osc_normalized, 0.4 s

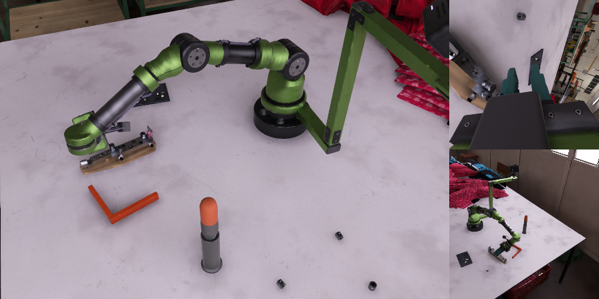R 529 -58 91, -17 -81 -57, 16 -59 79, 24. Camera 510 875 858, -25 -67 -70, -93 35 -1

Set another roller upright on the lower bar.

[0.082, -0.134, -0.025, 0.156, -0.469, -0.545, 0.48]
